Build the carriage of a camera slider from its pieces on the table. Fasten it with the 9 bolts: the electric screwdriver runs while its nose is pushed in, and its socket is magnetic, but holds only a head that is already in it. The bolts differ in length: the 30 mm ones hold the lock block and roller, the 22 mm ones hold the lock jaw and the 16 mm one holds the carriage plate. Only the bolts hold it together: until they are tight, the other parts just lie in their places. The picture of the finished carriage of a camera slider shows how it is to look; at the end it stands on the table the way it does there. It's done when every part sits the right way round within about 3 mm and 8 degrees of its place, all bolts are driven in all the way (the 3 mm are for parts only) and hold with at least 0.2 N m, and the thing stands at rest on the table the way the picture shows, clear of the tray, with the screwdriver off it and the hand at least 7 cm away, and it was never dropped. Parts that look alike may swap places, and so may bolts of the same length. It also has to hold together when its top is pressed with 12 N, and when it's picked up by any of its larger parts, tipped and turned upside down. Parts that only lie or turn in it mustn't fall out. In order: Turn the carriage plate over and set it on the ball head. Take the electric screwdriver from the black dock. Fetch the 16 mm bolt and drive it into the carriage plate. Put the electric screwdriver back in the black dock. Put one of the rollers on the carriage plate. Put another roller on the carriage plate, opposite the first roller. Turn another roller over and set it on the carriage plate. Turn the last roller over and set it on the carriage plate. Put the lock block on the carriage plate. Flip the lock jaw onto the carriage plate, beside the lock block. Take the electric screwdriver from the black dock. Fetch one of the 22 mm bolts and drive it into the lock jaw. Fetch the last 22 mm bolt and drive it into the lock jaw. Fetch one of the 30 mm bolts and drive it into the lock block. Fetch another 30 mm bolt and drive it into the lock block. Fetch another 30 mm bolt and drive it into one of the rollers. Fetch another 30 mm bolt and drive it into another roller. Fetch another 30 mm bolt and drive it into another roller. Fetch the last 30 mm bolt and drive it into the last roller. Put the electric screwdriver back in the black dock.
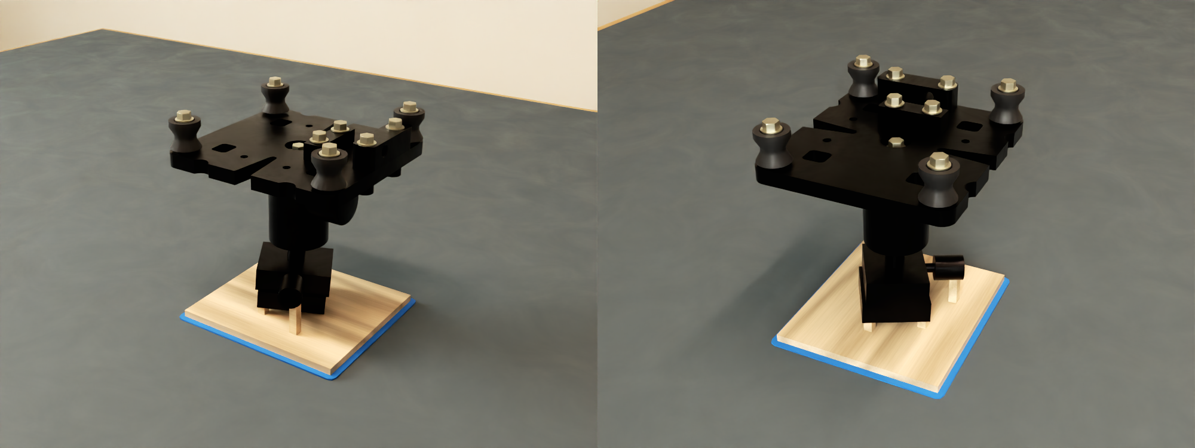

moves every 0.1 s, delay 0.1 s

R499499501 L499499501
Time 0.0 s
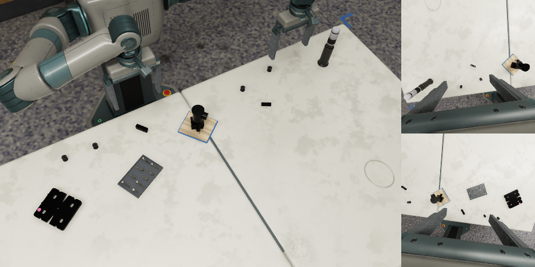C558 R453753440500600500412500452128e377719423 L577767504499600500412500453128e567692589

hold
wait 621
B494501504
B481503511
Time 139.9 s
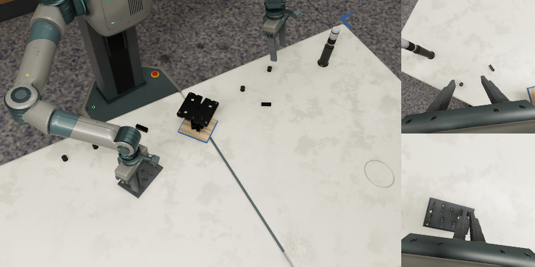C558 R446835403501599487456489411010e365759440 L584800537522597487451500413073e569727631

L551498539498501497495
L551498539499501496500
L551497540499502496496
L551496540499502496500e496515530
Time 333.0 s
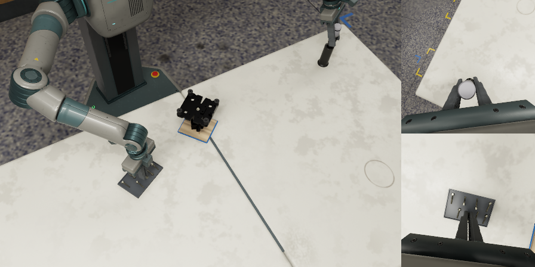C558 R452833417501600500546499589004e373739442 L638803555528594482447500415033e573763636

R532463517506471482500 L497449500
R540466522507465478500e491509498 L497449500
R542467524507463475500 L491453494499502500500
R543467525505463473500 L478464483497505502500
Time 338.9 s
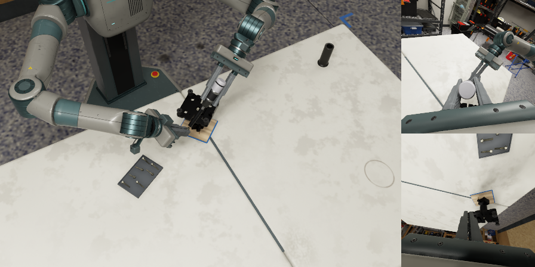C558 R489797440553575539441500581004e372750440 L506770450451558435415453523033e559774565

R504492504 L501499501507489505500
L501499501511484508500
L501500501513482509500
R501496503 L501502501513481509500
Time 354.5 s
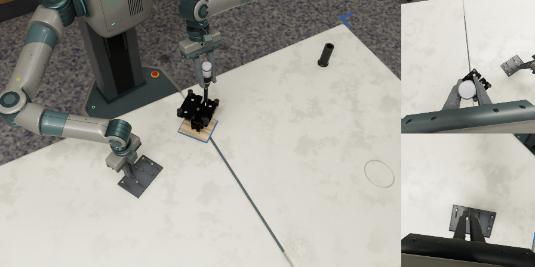C558 R438835419500600500552500585010e356765441 L507773471517594472414500449033e548732553

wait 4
L500500502
L499503502
L499505502
L500506502
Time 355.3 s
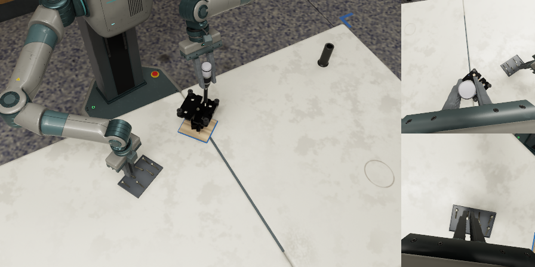C558 R438835419500600500552500585010e356765441 L507775471517594472414500449033e548733553

L500506501
L500506502
L500506502
L500505502
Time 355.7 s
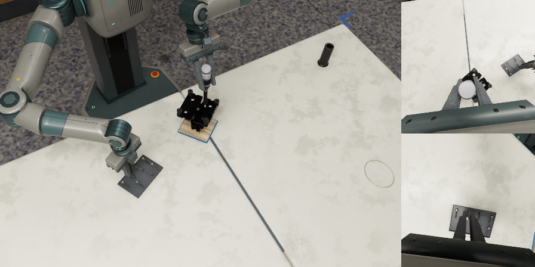C558 R438835419500600500552500585010e356765441 L507777471517594472414500449033e549734553

L500505502
L500505502
L500506502
L500506501
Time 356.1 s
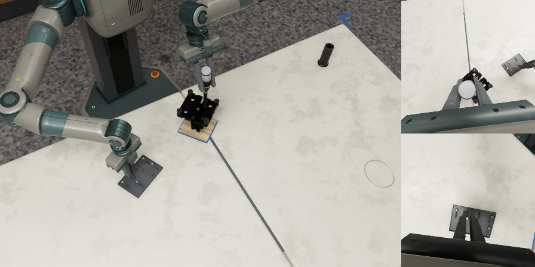C558 R438835419500600500552500585010e356765441 L507779471517594471414500449033e549736553

L500507501
L501507501
hold
hold
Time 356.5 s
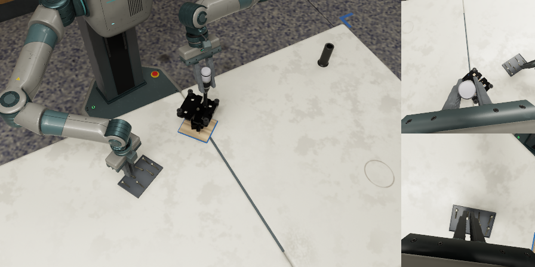C558 R438835419500600500552500585010e356765441 L507780471518594471414500449033e549736553

R501499501
hold
hold
hold
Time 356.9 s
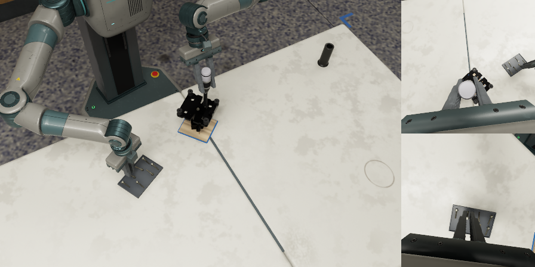C558 R438835419500600500552500585010e356765441 L507780471517594471414500449033e549737553

R500499501
R501502500 L500504501
R502506500500499500500
R502510500
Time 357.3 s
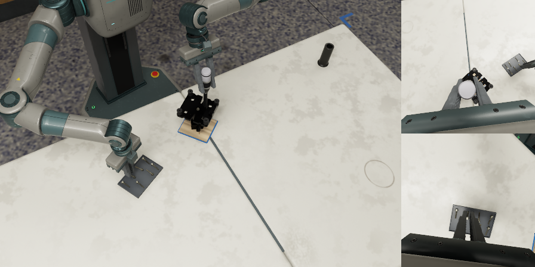C558 R438836419500600500552500585010e356766441 L507780471517594471414500449033e549737553

R502511500
R501510501
R501508501
hold
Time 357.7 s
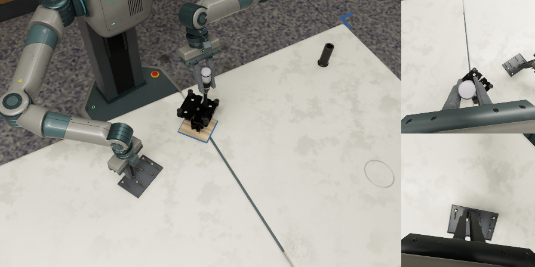C558 R439840418500600500552500586010e357768441 L507780471517594471414500449033e549737553

hold
hold
R500499501500500500490
L500504502
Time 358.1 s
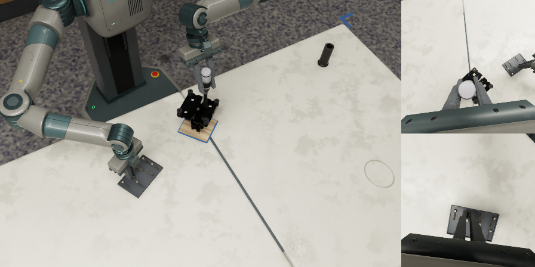C558 R439841418500600500552500586004e357768441 L507780471517594471414500449033e549737553

hold
hold
hold
hold
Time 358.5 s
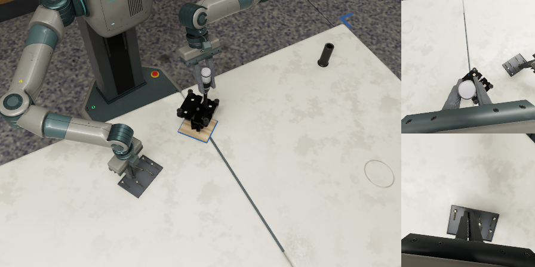C558 R439841418500600500552500586004e357768441 L507781471517594471414500449033e549737553

L500503501
L500504501
hold
hold
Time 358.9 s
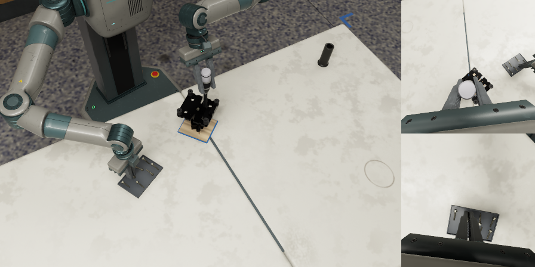C558 R439841418500600500552500586004e357768441 L507781471517594471414500449033e549737553

hold
hold
R500493501 L500504502
R500485501
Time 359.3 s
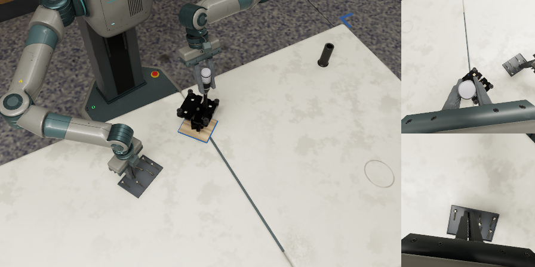C558 R439840418500600500552500586004e357768441 L507781471518594471414500449033e549737553

R502474502500498499500
R506465503500496497500
R521462508503486492500
R537463513505476486500 L500504501
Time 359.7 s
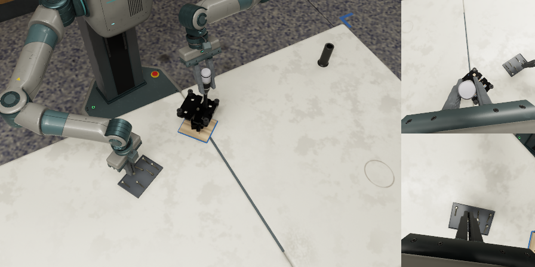C558 R443829420505600502544496590004e356764441 L507781471518594471414500449033e549737553

R551466519507466480500
R556468522507462477500
R558469523505461474500e517506499
R559469524503462473500 L500504502
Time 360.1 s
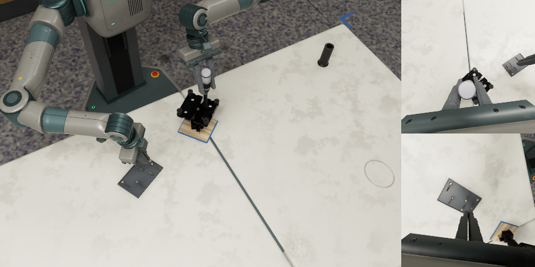C558 R459819426524596515504484599004e362764440 L507781471517594471414500449033e549737553

R559468524501463471500
R559468525499464470500 L500505502
R555467523498467470500
R550467522497471473500
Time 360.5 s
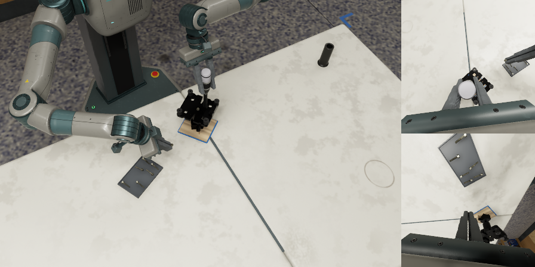C558 R478809434545584531457490590004e369768440 L507782471517594471414500449033e550737553

R538471519498480480500
R525477515499489489500
R513485509
hold
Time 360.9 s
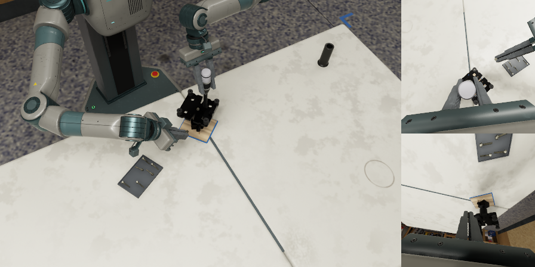C558 R489800439553575539441500581004e375770440 L507781471517594471414500449033e550737553

hold
L500505501
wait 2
L500504502
L500501502
L500495501
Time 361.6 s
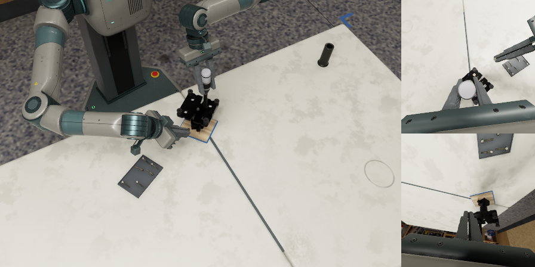C558 R489800439553575539441500581004e376770440 L507782471517594471414500449033e550737553

L500487501
L500480501
L500472500499501501500
L499468498497503502500
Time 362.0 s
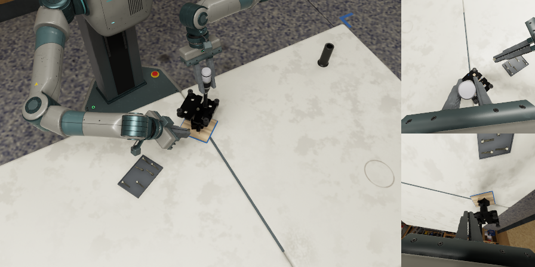C558 R489800439553575539441500581004e376770440 L507776470517594471414500449033e549734553

L499474492493509506500
L501484484488515511500
L502493477484521515500
L502499475481523516500
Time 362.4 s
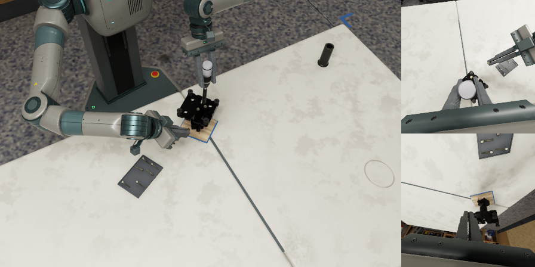C558 R489800439553575539441500581004e376770440 L507770465502592460408486463033e553737557

L500500475479523516500
L498500475478523516500
L498499475477522515500
L499500475477522514500
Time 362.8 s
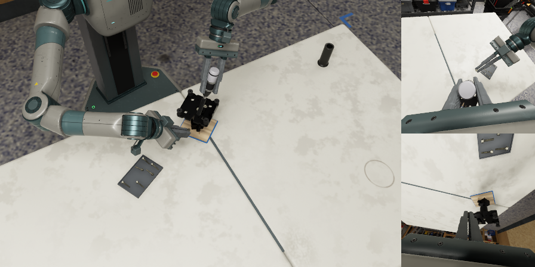C558 R489800439553575539441500581004e376770440 L506770458476579444407465491033e560753565

L501500478479518512500
L501499484483513510500
L501498491489508506500
L499498497494504503500
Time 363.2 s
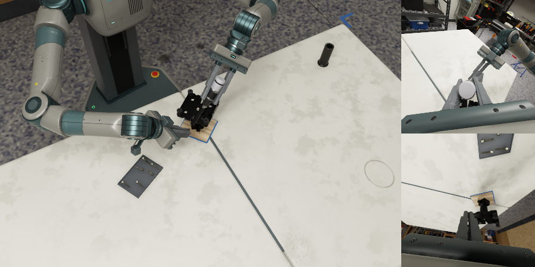C558 R489800439553575539441500581004e376770440 L507771450453560435413454519033e561768567

L499498500
hold
hold
hold
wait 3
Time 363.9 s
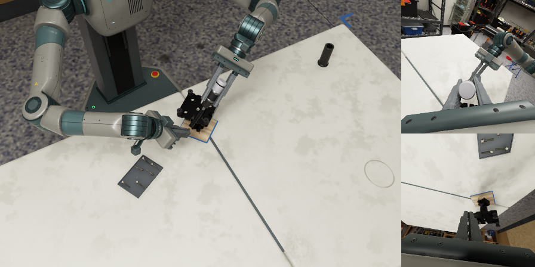C558 R489800439553575539441500581004e376770440 L507771450451558435414453523033e561769568

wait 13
R500495502
R502492503
R502491504
R502492504 L500498501501499501500
R502493504 L501499501504494503500
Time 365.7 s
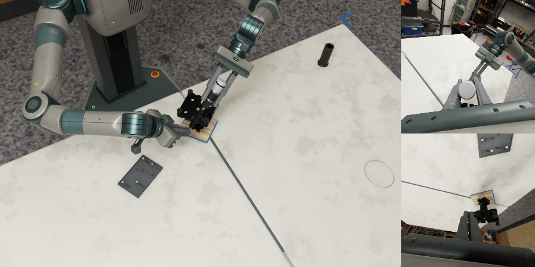C558 R490798440553575539441500581004e376769440 L507771450451558435415453523033e561769568

R503493504 L501499501508488506500
R503494503 L501499501511484508500
R502495503 L501500501512482509500
L500502501513482509500
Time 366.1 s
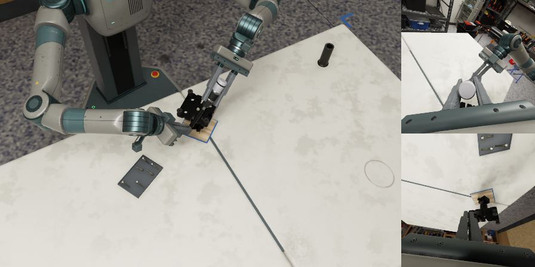C558 R491797441553576539441500581004e377768440 L508770450456561434416446507033e562765567

L500502501513481509500
L500503501513481509500
L500502501513481509500
L500503501513481509500
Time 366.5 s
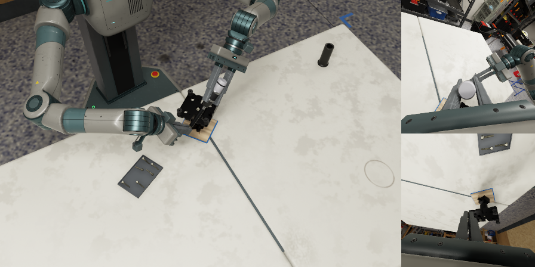C558 R491797441553576539441500581004e377768440 L508771450465567435425438476033e561761566

L501502501513481509500
L501503502513481509500
L501503502513481509500
L500503502513481509500
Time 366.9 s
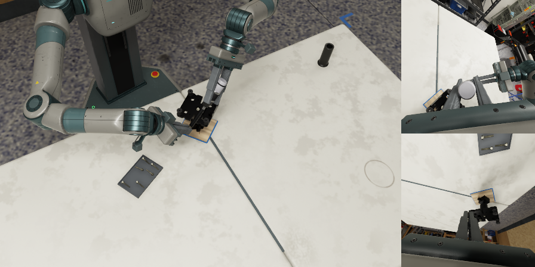C558 R491797441553576539441500581004e377768440 L509771450470572438438436454033e559757563

L500502502513481509500
L500502502513481509500
L500502503513481509500
L500501503513481509500
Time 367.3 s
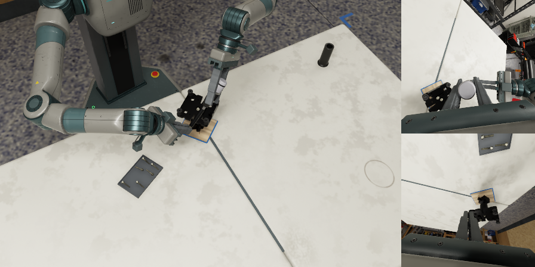C558 R491796441553575539441500581004e377768440 L509772450476579444461439431033e557753559

L501501504512481508500
L500500503509486506500
hold
hold
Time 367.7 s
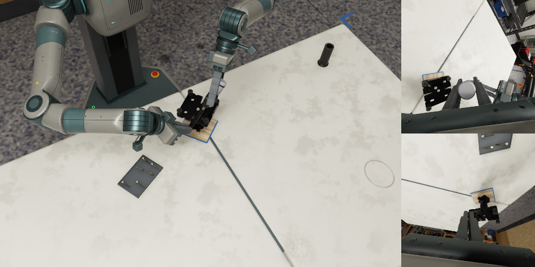C558 R491796441553575539441500581004e377768440 L509773451478584450479446419033e555750557

hold
hold
Re509517503 Le497508495
hold
hold
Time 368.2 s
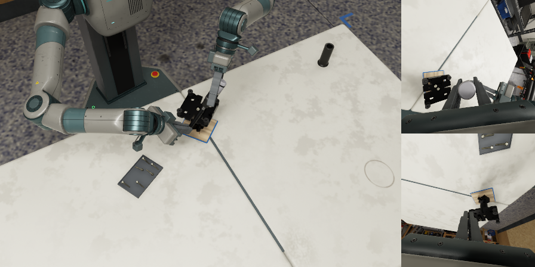C558 R491796441553576539441500581004e379771441 L509772451478584450479446419033e555751556

hold
hold
hold
hold
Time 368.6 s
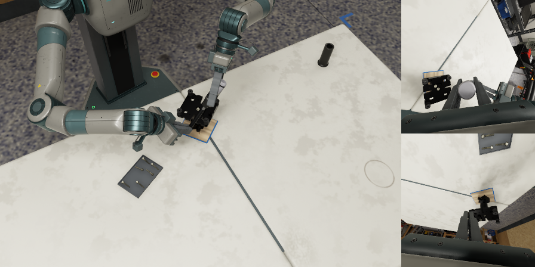C558 R491796441553575539441500581004e379772441 L509773451478584450479446419033e555752556

hold
hold
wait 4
R500499502500500500514
R500499502500500500508
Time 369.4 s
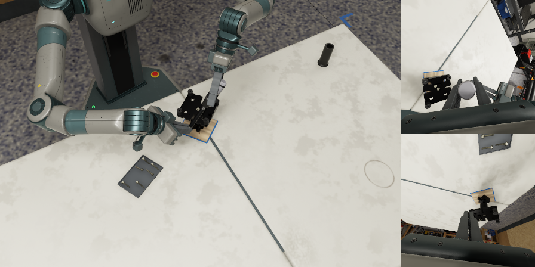C558 R491796441553575539441500581018e379772441 L510773451479584450479446419033e555752556

hold
hold
R499501500 L501496502
R495505498 L503491505500501499500
R489512494500501501500 L504486509501505494500
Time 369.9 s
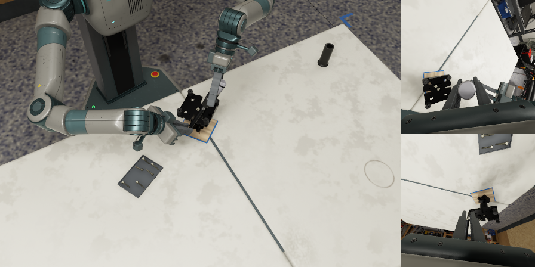C558 R491797441553575539441500581012e379772441 L510772451479584450479446419033e555751556

R478521491500506506500 L500484515503513484500
R469528489500513512500 L493485520505521474500
R459531488501522520500 L487485523507528467500
R453531488501528526500 L486485525509530465500
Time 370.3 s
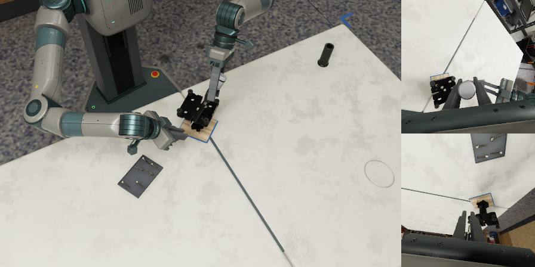C558 R482806437548581533452493587012e371773441 L509768456491590458450459424033e552741554

R450531487501533529500 L488485525512531466500
R450531487500535529503 L490491523512529469500
R450532486498536528500 L493504518510522477500e483475491
R449531486496537526495 L496516511507514486500e492486498
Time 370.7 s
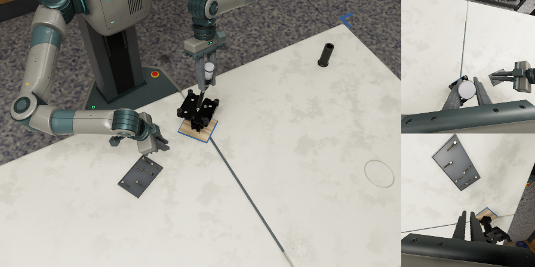C558 R467815432532593519489484598015e364769441 L505765463512594468420490441033e544729549

R449530487494537525500 L499522506
R452528487492535523500 L500519504502503498500
R461529490493528519500 L500511503
R473529494495519513500 L500504502
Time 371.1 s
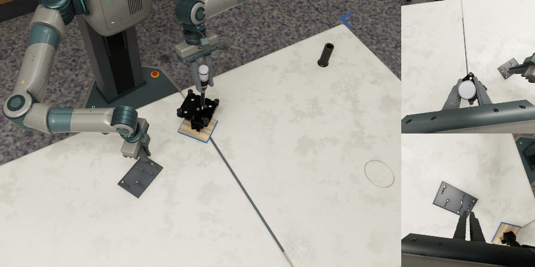C558 R450826427508600504534494594010e361768441 L504772465517594472414500449033e544729549

R486526499498510507500 L500500502
R494520501
R499511502
hold
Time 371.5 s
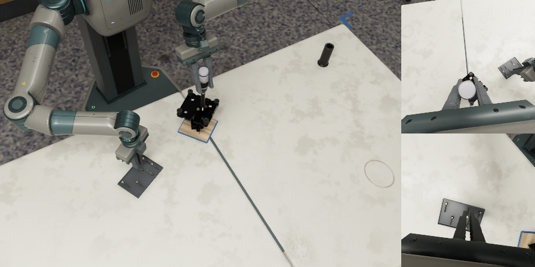C558 R445835426500600500546500589010e361771441 L504773465517594472414500449033e544729549

hold
hold
hold
hold
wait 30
